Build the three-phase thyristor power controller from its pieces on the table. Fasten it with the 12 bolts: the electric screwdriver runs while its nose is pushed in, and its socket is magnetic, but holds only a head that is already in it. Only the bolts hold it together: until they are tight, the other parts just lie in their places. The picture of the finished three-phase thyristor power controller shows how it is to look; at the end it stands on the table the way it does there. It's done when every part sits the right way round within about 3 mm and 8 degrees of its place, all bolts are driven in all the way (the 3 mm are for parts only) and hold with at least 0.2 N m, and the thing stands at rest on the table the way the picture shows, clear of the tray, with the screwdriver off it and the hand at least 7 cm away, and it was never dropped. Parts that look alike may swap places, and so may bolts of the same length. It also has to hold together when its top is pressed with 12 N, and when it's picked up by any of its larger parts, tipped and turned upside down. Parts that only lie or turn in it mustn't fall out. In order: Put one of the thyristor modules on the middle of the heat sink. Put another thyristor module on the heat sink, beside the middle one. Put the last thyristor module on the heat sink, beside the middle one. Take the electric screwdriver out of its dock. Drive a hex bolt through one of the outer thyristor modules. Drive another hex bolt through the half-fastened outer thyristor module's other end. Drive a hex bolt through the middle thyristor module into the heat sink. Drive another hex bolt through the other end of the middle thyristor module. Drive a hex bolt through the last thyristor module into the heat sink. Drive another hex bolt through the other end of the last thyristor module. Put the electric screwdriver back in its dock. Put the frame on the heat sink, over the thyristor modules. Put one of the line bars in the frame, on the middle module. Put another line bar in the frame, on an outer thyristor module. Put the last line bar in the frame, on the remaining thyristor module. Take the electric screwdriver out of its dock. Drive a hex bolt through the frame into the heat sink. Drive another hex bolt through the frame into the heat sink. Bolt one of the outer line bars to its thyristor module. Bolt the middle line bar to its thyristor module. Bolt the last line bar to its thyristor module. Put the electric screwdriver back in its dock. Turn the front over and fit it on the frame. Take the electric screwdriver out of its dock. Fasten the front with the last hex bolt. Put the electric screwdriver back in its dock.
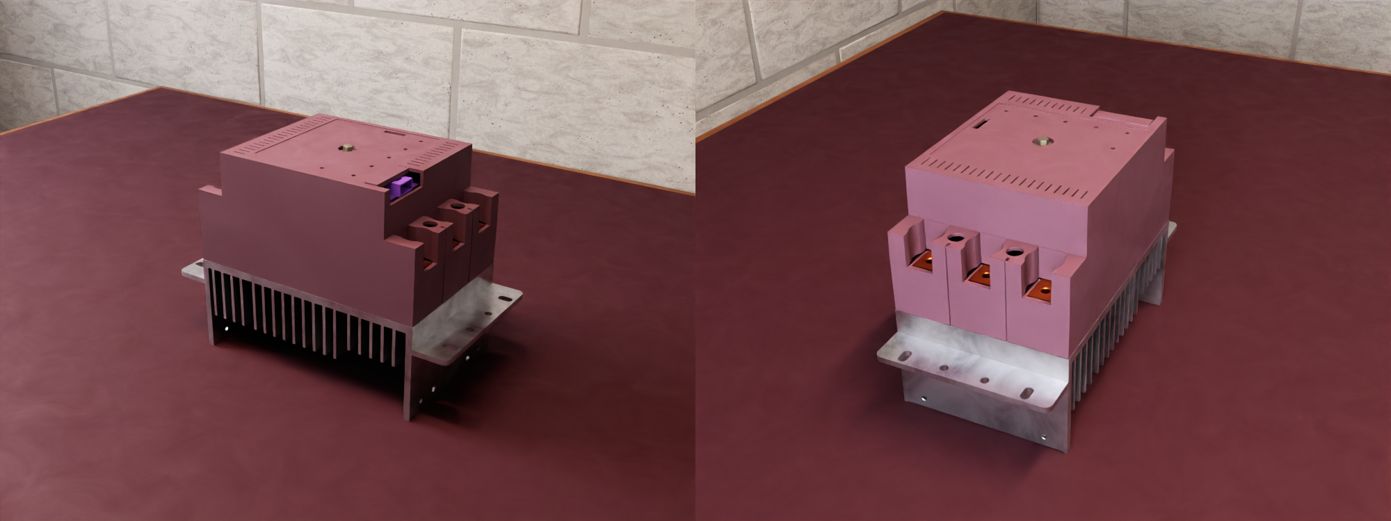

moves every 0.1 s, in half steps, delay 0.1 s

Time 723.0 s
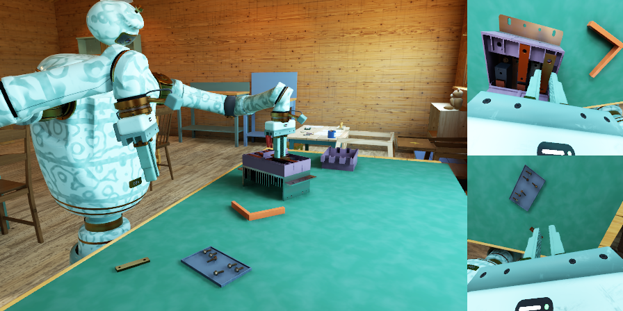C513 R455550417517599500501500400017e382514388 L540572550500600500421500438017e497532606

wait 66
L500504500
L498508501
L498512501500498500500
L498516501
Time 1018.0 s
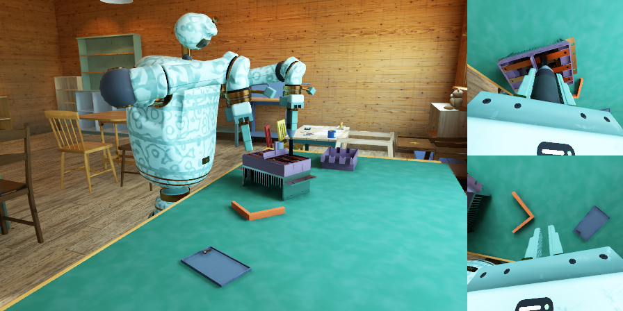C513 R508550481517599500501499400014e432506453 L553551570499600499517499401036e558497642

hold
hold
hold
hold
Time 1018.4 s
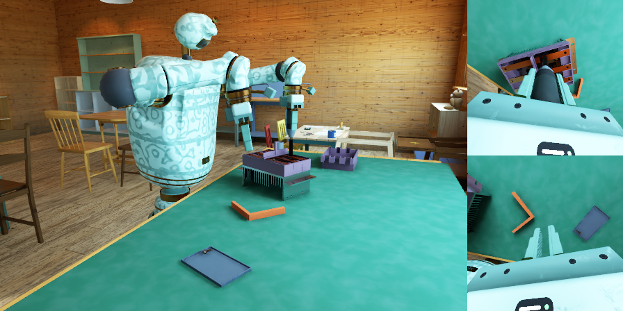C513 R508550481517599500501499400014e432506453 L553551570499600499517499401036e558497642

hold
hold
hold
hold
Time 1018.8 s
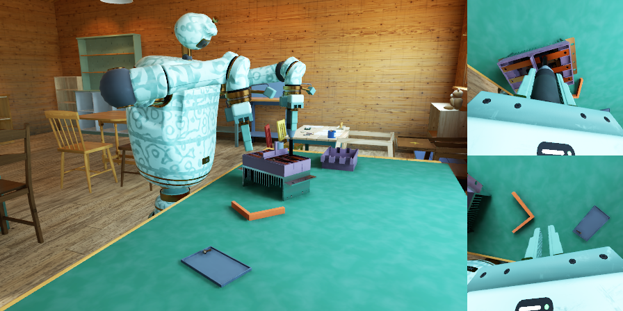C513 R508550481517599500501499400014e432506453 L553551570499600499517499401036e558497642

hold
hold
hold
hold
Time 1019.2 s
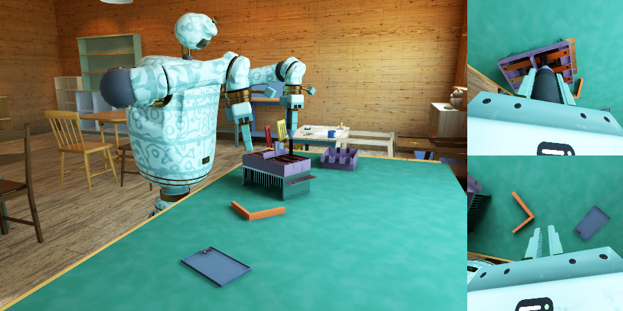C513 R508550481517599500501499400014e432506453 L553551570499600499517499401036e558497642

hold
hold
L500504500
L500496500
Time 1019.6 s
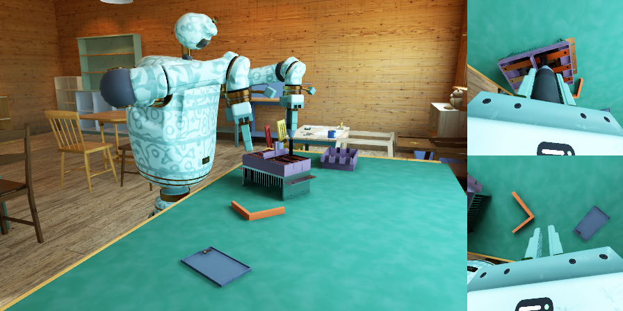C513 R508550481517599500501499400014e432506453 L553551570499600499517499401036e558497642

L499480503500498500500
L497464508500496500500
L498452527500492500500
L501456548500488500500
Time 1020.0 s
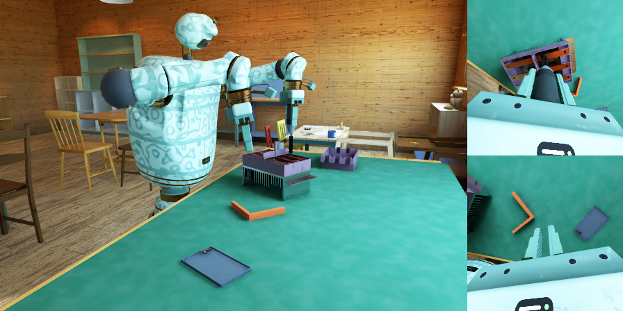C513 R508550480517599500501500400014e432506453 L553545571499600499519500402036e557494643

L504472570500484500500
L507486586500480500500
L504492596503476501500
L499494600503476501500
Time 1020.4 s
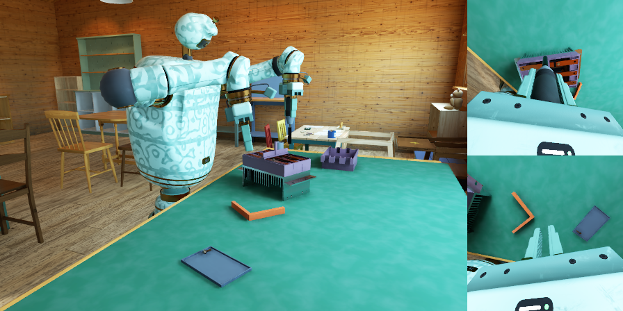C513 R508550481517599500501500400014e432506453 L555540587499600498532499405036e554490658

L500498602502476499500
L503498603500476500500
L503500603501478502500
L504502605503478501500
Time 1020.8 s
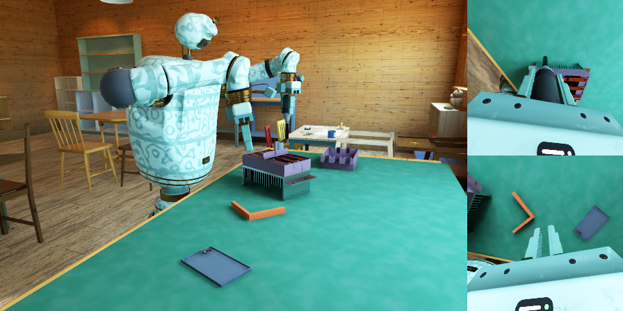C513 R508550481517599500501500400014e432506453 L555540610499600498549499413036e546493679

L504504605503476501500
L503506603503476501500
L505512602502476499500
L504518601502476499500
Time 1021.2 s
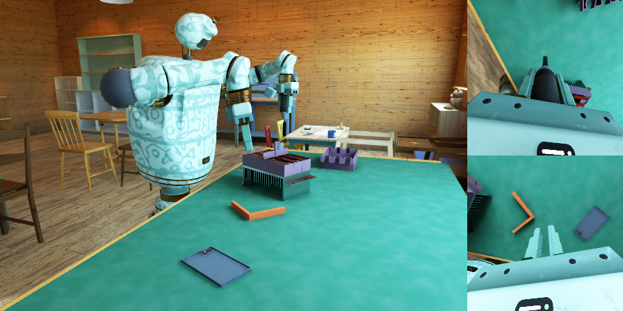C513 R508550481517599500501500400014e432506453 L557542632499600498564499423036e533500697

L504520601503476501500
L506520600501476502500
L506518600500478500500
L502518601502478499500
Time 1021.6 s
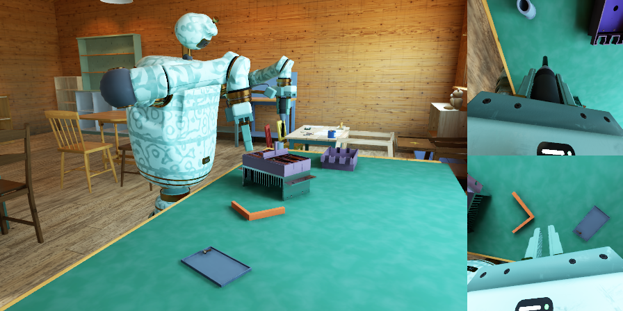C513 R508550481517599500501500400014e432506453 L558547654499600498577500436036e517509709

L500518602503476501500
L502516601503476501500e444534516
L503514592502478499500
L503514577502482499500
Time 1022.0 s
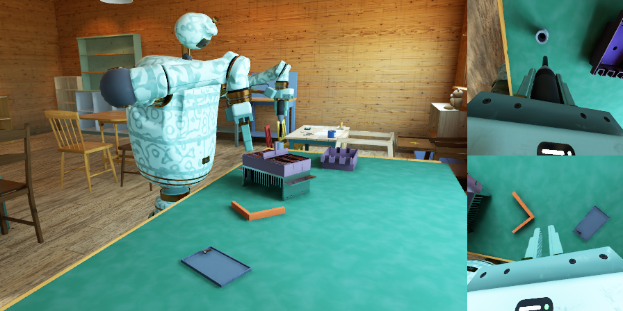C513 R508550481517599500501500400014e432505453 L559551676499600498587500450036e503517715

L502512556503488501500
L503506533502492499500e486496504
L502500514
L500498504
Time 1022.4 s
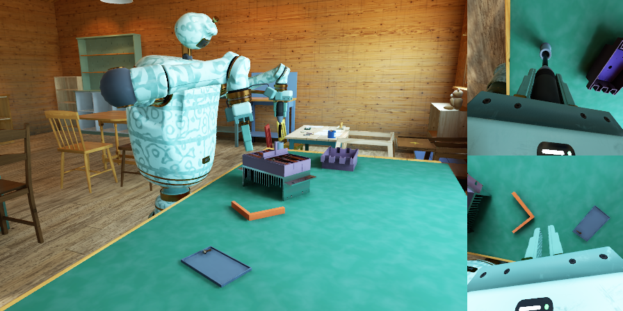C513 R508550481517599500501499400014e432505453 L560553687499600499591500458036e497519716

hold
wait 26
L498498501
L500502500
L500510500
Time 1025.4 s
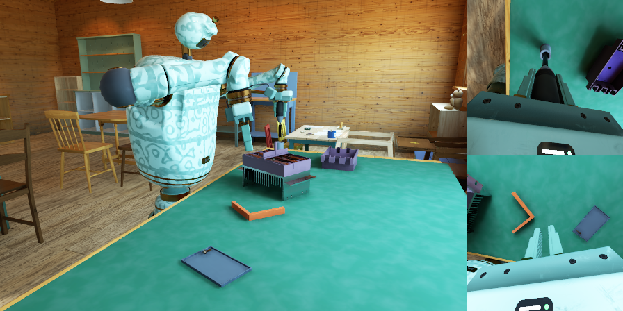C513 R508550481517599500501499400014e432505453 L560553687500600499591500458036e497519716

L501518502498500501500
L501526502
L499538503
L498546501
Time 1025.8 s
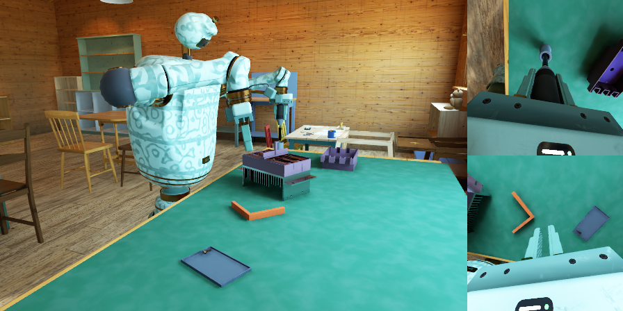C513 R508550481517599500501499400014e432505453 L560558687499600498591500458036e496520716

L498550501e490524498
L500550500
L500550500
L498544501
